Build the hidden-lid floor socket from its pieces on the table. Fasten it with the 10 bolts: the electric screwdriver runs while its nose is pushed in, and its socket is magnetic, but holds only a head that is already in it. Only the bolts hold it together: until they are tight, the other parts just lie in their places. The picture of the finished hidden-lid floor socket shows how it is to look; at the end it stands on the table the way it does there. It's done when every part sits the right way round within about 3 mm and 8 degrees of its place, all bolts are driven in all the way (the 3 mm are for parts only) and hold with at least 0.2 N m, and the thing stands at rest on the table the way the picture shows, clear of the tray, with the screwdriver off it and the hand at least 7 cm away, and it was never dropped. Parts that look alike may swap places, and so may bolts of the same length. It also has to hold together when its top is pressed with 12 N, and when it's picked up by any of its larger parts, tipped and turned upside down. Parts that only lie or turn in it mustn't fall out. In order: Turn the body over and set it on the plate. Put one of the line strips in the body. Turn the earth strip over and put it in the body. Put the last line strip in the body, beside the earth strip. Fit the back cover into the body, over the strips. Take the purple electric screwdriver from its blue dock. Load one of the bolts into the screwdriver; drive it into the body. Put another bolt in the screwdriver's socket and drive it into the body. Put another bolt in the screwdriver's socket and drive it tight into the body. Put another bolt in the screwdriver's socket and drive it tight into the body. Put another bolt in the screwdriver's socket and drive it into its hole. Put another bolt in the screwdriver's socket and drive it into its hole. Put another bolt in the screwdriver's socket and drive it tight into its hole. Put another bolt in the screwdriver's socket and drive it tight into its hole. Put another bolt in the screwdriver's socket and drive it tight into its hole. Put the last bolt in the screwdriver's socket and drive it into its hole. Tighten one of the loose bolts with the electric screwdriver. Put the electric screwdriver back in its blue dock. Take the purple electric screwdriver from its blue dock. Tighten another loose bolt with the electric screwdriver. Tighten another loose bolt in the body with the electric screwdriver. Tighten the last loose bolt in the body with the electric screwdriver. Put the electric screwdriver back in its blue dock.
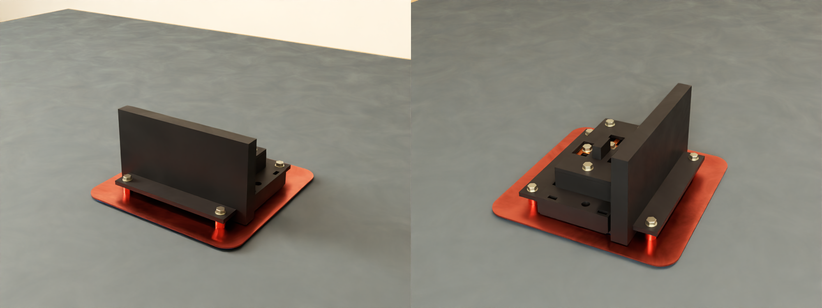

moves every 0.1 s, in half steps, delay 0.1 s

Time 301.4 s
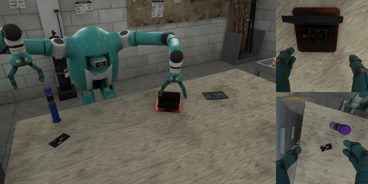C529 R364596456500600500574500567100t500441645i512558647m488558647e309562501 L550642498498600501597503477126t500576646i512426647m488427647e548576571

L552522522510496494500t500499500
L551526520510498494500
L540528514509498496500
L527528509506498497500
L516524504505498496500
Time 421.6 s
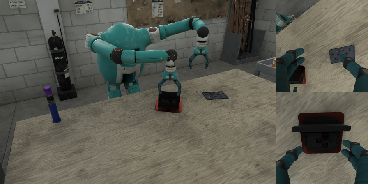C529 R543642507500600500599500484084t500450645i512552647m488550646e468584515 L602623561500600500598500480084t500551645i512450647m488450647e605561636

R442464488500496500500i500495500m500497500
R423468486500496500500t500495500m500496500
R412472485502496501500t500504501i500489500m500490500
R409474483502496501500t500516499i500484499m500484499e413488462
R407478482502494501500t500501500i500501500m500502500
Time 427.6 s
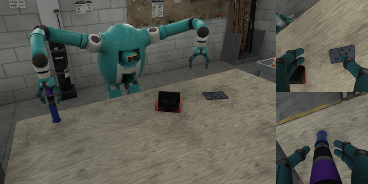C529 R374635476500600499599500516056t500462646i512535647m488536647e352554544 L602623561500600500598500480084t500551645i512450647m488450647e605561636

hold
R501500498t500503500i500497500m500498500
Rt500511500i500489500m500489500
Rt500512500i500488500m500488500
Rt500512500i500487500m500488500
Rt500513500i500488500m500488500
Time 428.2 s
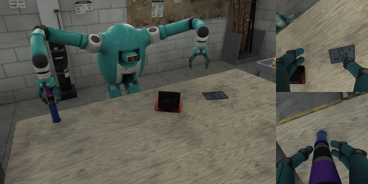C529 R375635476500600499599500516038t500472646i512526647m488527647e352554544 L602623561500600500598500480084t500551645i512450647m488450647e605561636

Rt500503499i500497499m500498499
R500500500t500511496i500493497m500493498
Rt500522489i500486493m500485493
Rt500532483i500478490m500477490
Rt500530484m500478491
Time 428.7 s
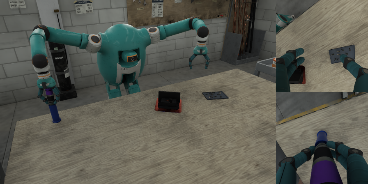C529 R374635476500600499599500516024t500478645i512518645m488520645e352554544 L602623561500600500598500480084t500551645i512450647m488450647e605561636

Rt500531484i500478491m500477491
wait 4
R502494501
R502486501
R503472499
R500458500
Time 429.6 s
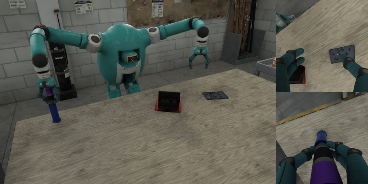C529 R375632476500600499599500516023t500479644i512517645m488520645e352554544 L602623561500600500598500480084t500551645i512450647m488450647e605561636

R498446499
R498438499
R500432500
R503430499i500479492
R503430499
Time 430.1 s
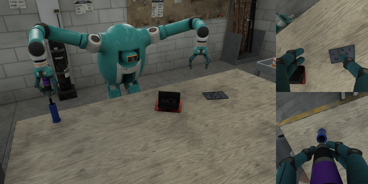C529 R375617475500600499599500516023t500479644i512517645m488520645e351552546 L602623561500600500598500480084t500551645i512450647m488450647e605561636

R502432501
R499440502i500479491
R501452503
R500466500
R498478499
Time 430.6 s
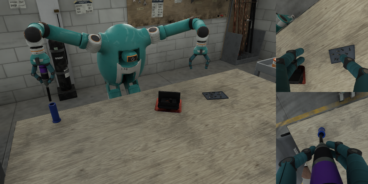C529 R375602476500600499599500516023t500479644i512517645m488520645e352551547 L602623561500600500598500480084t500551645i512450647m488450647e605561636

R498488499
hold
hold
hold
hold
hold
hold
hold
hold
hold
hold
hold
hold
hold
hold
Rt500531485
hold
hold
Rm500476490
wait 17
Lt500501500m500499500
Lt500505501i500495501m500495501
Lt500513502i500487501m500487501
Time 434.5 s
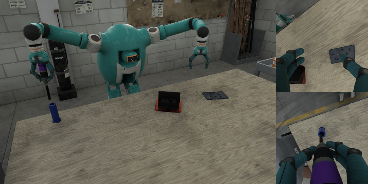C529 R375600476500600499599500516023t500479645i512517645m488520645e352551546 L602623561500600500598500480085t500551645i512450647m488450647e605561636

Lt500520501i500485501m500485501
Lt500519499i500485500m500484500
Li500487499m500487499
hold
hold
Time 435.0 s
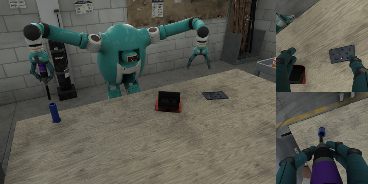C529 R375600476500600499599500516023t500479645i512517645m488520645e352551546 L602623561500600500598500480126t500575646i512427647m488427647e605561636

hold
hold
hold
hold
hold
hold
hold
hold
hold
hold
hold
hold
hold
Rt500530485
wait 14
R500496500 Lt500496500i500503500m500503500
R500484500 L498492499t500488500i500512500m500512500
R500470500 L496486495t500488500
R500476500 L490484481500496500500t500489499i500510499m500510499
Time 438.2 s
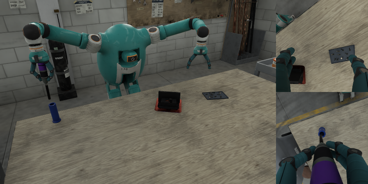C529 R375598476500600499599500516023t500479645i512517645m488520645e352551546 L601622561500600500598500480117t500568646i512433647m488433648e605561636

L483486465500494500500t500492500i500510499m500510499
R500498500 L471496445500492500500t500494500i500511500m500511500
L460512429500488500500t500495500i500512500m500512500
L456524420500486500500t500494500i500512500m500512500
L453532416500488500500t500493500i500512496m500511496
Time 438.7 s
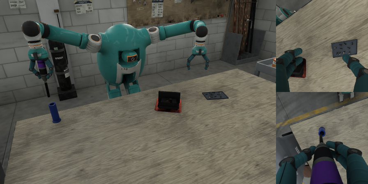C529 R375596476500600499599500516023t500479645i512517645m488520645e352551546 L595621550500600500599500487092t500557646i512448647m488448647e606565623

L451534415500488500500t500492500i500512491m500512491
L451532415498486499500t500492500i500513485m500513485e480522410
L452532413498488499500t500491496i500511487m500511487
L452532413498488499500t500491493i500510492m500510492
L456530420497488501500t500491490i500510497m500510497
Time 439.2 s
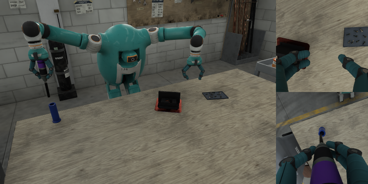C529 R375596476500600499599500516023t500479645i512517645m488520645e352551546 L582630526500600501600500499061t500546645i512468633m488468634e602572598

L463528435498490499500t500488487i500512499m500512499
L474518453500494500500t500489490i500512500m500512500
L484510471500496500500t500491494i500512500m500512500
L494504485t500494498i500505500m500505500
Lt500495500i500505500m500505500
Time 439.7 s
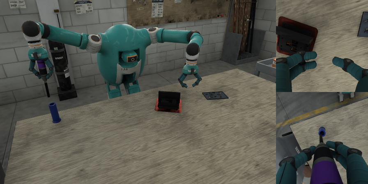C529 R374596476500600499599500516022t500479645i512517645m488520645e352551546 L573636509500600501600500508027t500529630i512485631m488484631e593577581

L502500501t500494500i500503500m500503500
Lt500487500
Lt500494498i500503498m500504498
Lt500488494i500509495m500509495 B500501500
Lt500485490i500514492m500514492 B500504500
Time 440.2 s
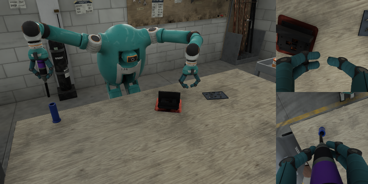C529 R375596476500600499599500516022t500479645i512517645m488520645e352551546 L573636509500600500600500507011t500518629i512489630m488489630e593577581

Lt500484490i500514492m500513492 B500509500
Lt500490495i500507496m500507496 B500515500
Lt500506507i500490506m500490506 B501519500
B501523500
B501527500
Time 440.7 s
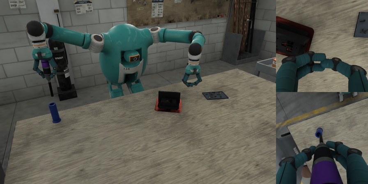C529 R381596478500600499599500516022t500479645i512517645m488520645e360551549 L580636512500600500600500507000t500508625i512496627m488496627e601577584

B501530500
B501532500
B501534500
B501535500
Rm500476489 B501536500
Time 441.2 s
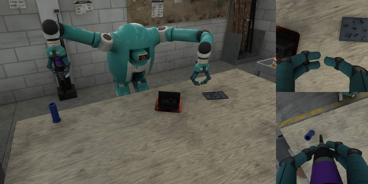C529 R396596484500600499599500516022t500479645i512517645m488520645e373551554 L594636518500600500600500507007t500513629i512489630m488489630e614577590

B501536499
B501536499
B501535500
B501533500
B501530500
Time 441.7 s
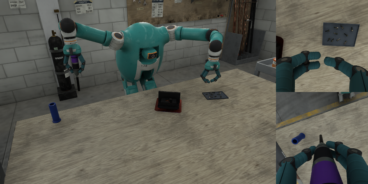C529 R414596492500600499599500516022t500479645i512517645m488520645e391551562 L613636525500600500600500507007t500513629i512489630m488489630e633577597

B501527500
B500523500
B500519500
B501515500
B501510500
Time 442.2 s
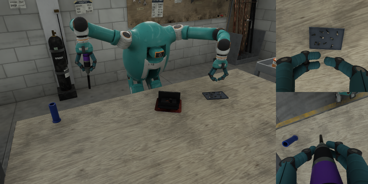C529 R427596498500600499599500516022t500479645i512517645m488520645e404551568 L626636531500600500600500507007t500513629i512489630m488489630e646577603

B500505500
hold
hold
hold
hold
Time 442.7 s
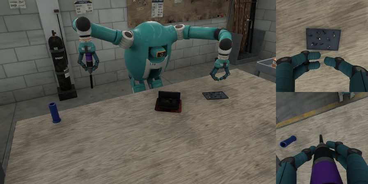C529 R429596499500600499599500516022t500479645i512517645m488520645e407551569 L628636532500600500600500507007t500513629i512489630m488489630e648577604

hold
hold
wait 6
L501502503
L503506506
L506510506
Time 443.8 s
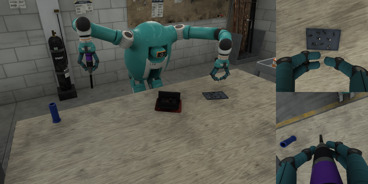C529 R429596499500600499599500516022t500479645i512517645m488520645e407551569 L628636532500600500600500507007t500513629i512489630m488489630e648577604

L507514504
L505516503500498500500
L502512501
hold
hold
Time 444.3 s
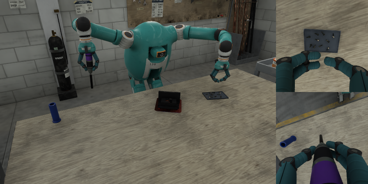C529 R429596499500600499599500516022t500479645i512517645m488520645e407551569 L629639533500600500600500508007t500513629i512489630m488489630e649579605

hold
hold
hold
hold
hold
hold
hold
hold
hold
hold
hold
hold
hold
hold
hold
hold
Rm500475489
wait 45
L500500500500504500500
L499500502500510500500
L499502502502522501500
L502506501503538499500
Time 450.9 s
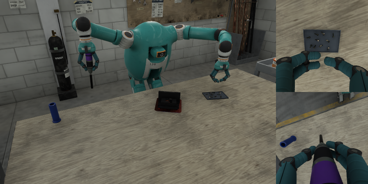C529 R429596499500600499599500516022t500479645i512517645m488520645e407551569 L629640533500600501600500502007t500513629i512489630m488489630e649579605

L500510500503550499500
L500510500503560499500
L500510500503568499500
L500510500503570499500
L500512500503570499500
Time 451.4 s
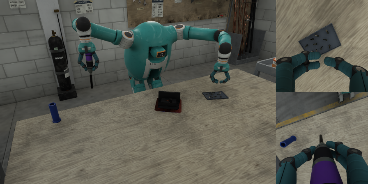C529 R429596499500600499599500516022t500479645i512517645m488520645e407551569 L629642533501600503587500450007t500513629i512489630m488489630e648580604

L500512500504570500500
L500510500504570500500
L499510502504570500500
L501510503504570500500
L501512503506570501500
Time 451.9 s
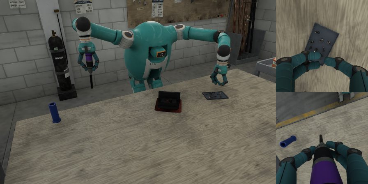C529 R429596499500600499599500516022t500479645i512517645m488520645e407551569 L629645533504600505536503407007t500513629i512489630m488489630e647582602

L500512500506570501500
L500512500506570501500
L500510500507570504500
L500510500507570504500
L500510500507570504500
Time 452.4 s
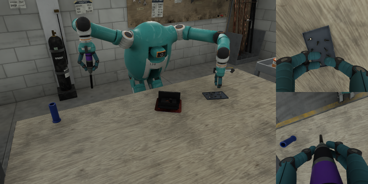C529 R429596499500600499599500516022t500479645i512517645m488520645e407551569 L629648533506600507470509405007t500513629i512489630m488489630e646583601

L500512500508570502500
L502512501508570502500
L499510502507568504500
L499510502509570505500e498496496
L501510503509570505500
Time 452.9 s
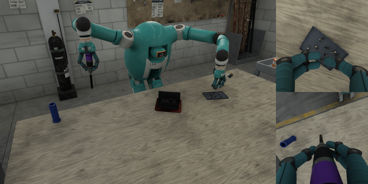C529 R429596499500600499599500516022t500479645i512517645m488520645e407551569 L629651534508599510418512444007t500513629i512489630m488489630e645584600

L502508501509570505500
L502506501509570505500
L500506500510566506500
L500506500509560505500
L500506500506548506500
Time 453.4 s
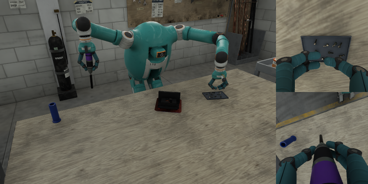C529 R429596499500600499599500516022t500479645i512517645m488520645e407552569 L629654534510599512401510506007t500513629i512489630m488489630e644584598

L500508500504532505500
L500506500503518502500
Rt500530486 L500504500502508501500
L500502500500502500500
hold
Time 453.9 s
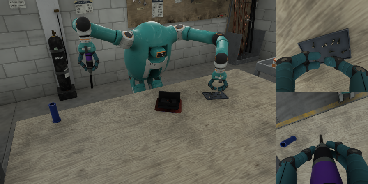C529 R429596499500600499599500516022t500479645i512517645m488520645e407552569 L629655534511599513404507528007t500513629i512489630m488489630e644585597

hold
hold
Rt500530485
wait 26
Rm500475488
hold
hold
Ri500480492
hold
hold
hold
L499506502
L497512501
L500524500
L503534499
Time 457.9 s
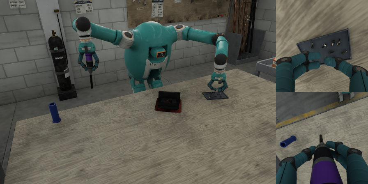C529 R429596499500600499599500516022t500479645i512517645m488520645e407552569 L629657534511599513404507528007t500513629i512489630m488489630e643586597

L502536501500502500500
L502532501
L500528500
L500522500
L500512500
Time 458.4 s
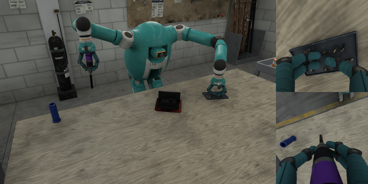C529 R429596499500600499599500516022t500479645i512517645m488520645e407552569 L629666534511599513404507529007t500513629i512489630m488489630e642590597

L500506500
hold
hold
L501500498
hold
